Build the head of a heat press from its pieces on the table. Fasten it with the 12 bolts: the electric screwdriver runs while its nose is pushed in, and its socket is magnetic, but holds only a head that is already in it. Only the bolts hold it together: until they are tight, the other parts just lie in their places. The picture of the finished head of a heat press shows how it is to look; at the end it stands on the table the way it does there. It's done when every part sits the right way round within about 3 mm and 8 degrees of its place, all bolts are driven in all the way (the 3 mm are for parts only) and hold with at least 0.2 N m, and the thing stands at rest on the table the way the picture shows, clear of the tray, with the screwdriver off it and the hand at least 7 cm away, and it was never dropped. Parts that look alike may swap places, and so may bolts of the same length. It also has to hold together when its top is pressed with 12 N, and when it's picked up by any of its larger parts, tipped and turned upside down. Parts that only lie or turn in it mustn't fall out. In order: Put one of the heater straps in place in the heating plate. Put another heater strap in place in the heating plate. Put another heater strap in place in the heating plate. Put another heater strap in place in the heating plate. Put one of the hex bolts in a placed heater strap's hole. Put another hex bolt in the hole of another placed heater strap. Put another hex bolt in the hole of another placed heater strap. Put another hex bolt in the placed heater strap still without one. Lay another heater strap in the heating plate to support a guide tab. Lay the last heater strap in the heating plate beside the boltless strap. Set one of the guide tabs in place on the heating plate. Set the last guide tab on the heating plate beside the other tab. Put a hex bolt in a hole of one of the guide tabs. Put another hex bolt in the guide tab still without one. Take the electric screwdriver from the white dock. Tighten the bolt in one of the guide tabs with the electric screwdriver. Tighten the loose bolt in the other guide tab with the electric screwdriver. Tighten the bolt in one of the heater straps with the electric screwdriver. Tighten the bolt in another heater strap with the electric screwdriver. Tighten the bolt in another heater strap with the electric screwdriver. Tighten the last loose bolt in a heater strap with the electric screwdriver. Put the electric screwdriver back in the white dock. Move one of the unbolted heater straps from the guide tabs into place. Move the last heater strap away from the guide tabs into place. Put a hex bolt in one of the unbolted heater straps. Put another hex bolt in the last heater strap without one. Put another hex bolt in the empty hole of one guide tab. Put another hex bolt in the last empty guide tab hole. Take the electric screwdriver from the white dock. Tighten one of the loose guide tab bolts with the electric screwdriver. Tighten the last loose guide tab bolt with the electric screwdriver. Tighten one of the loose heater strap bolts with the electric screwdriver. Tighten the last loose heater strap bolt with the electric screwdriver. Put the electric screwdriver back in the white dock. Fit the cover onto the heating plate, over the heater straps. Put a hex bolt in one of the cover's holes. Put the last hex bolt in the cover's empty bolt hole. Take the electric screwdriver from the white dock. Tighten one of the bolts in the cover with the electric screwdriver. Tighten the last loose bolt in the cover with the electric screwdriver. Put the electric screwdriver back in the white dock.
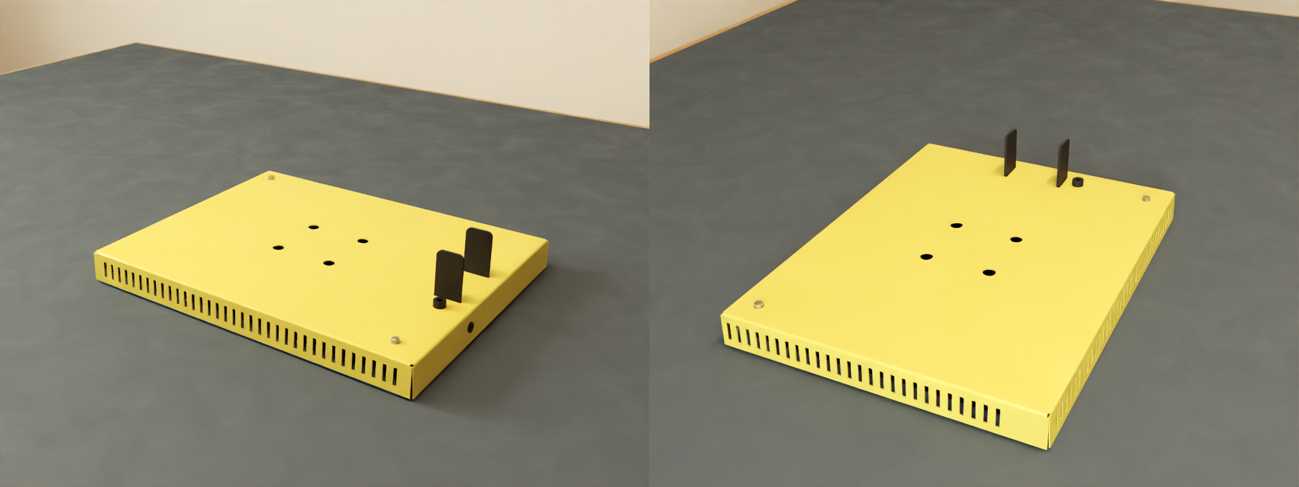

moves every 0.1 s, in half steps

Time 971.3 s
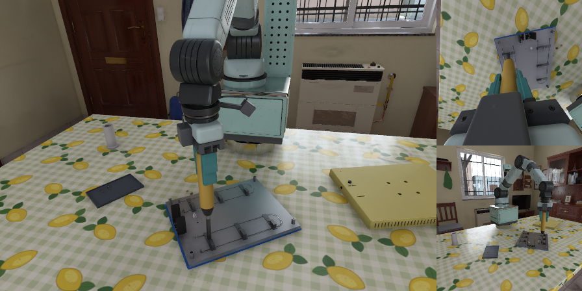C528 R493582377501600500463500593031e515474439

R500510500
hold
R500508500
hold
hold
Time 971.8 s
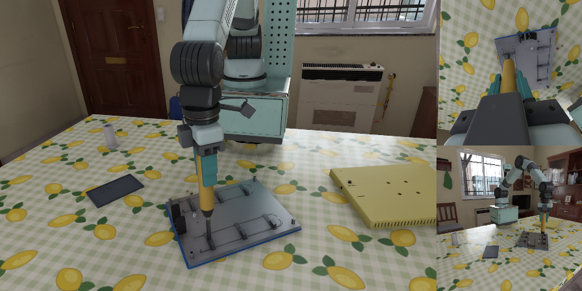C528 R493582377501600500463500593031e515475438

R500506500
hold
hold
hold
hold
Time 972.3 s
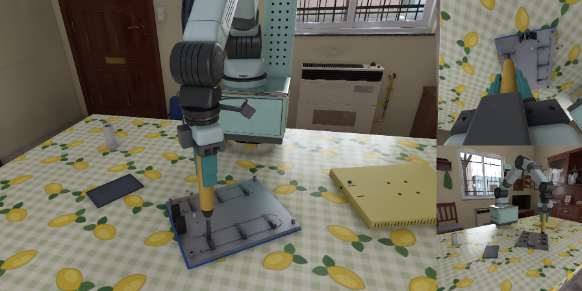C528 R493582377501600500463500593031e515475438

hold
R500508500
R500510500
R500510500
R500510500
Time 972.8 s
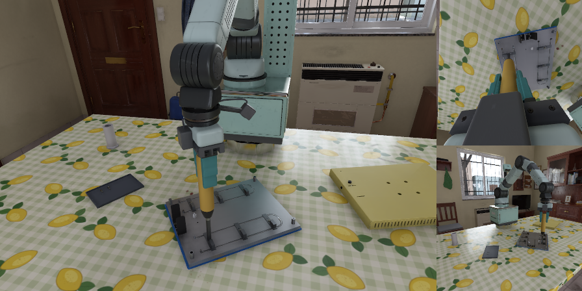C528 R493583377501600501463500593031e515475438

hold
R501508502
R501508502
R501510502
hold
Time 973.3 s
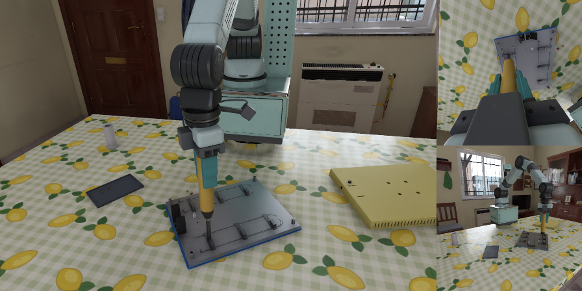C528 R493583377501600500463500593031e515475438

hold
R500510500
hold
R500510500
hold
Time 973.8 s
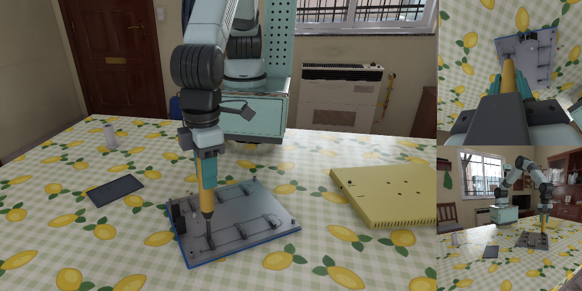C528 R493584377501600501463500593031e515476438

R500512500
hold
R501512502
hold
hold
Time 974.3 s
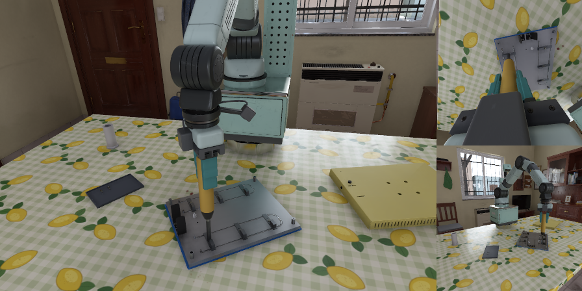C528 R493584377501600501463500593031e515476438

hold
hold
hold
hold
hold
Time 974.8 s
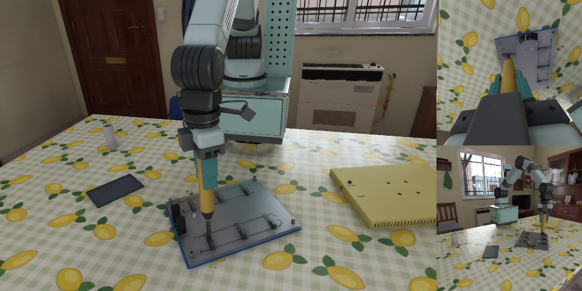C528 R493584377500600501462500592031e515476438

hold
hold
hold
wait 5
R500508500
R502504499
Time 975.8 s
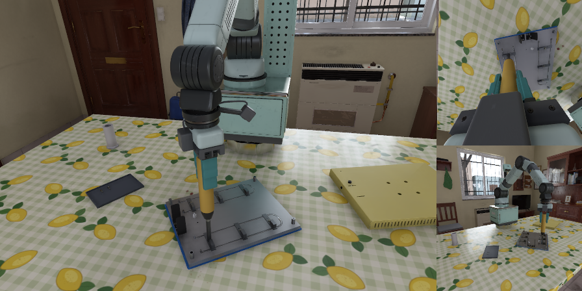C528 R493584377501600501463500593031e515476438

R503496501
R503486501
R499478507
R497468512
R489466529
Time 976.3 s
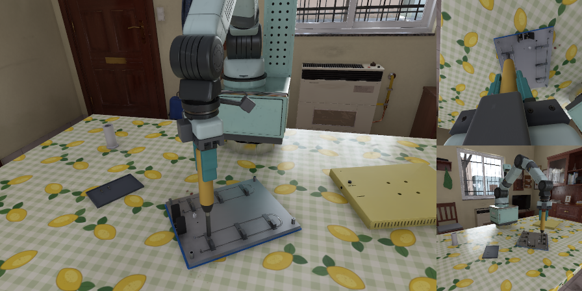C528 R493579379501600500463500593031e515473440

R482466543
R472470560
R468472571
R467474578
R467474583
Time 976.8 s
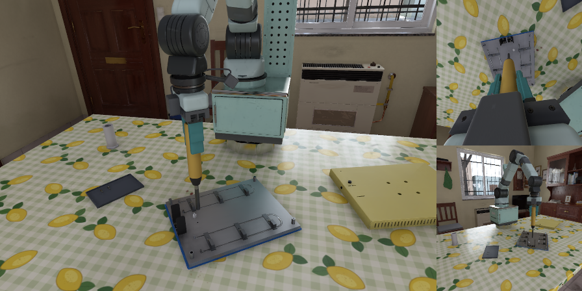C528 R486572396500600500463500593031e513462451

R471478578
R472482569
R477490556
R484500538
R493506518
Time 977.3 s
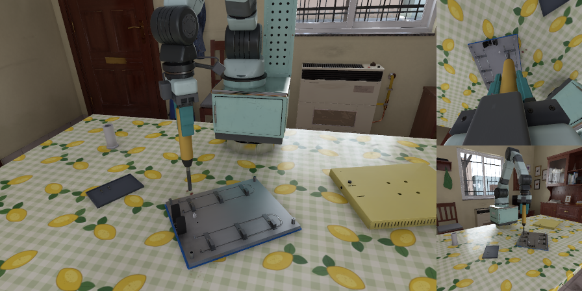C528 R480570410500600500463500593031e510456461

R497510508
R498508501
R500508500
hold
hold
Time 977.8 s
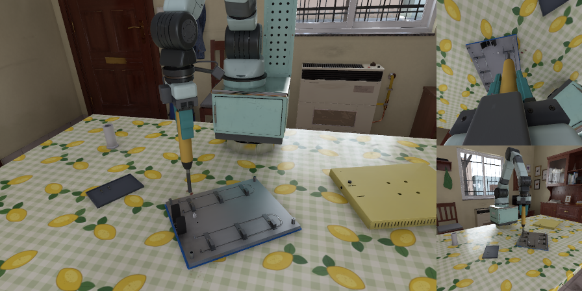C528 R480572411500600500463500593031e510456460

hold
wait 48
R500504500
R501516502
R501526502
R500532500
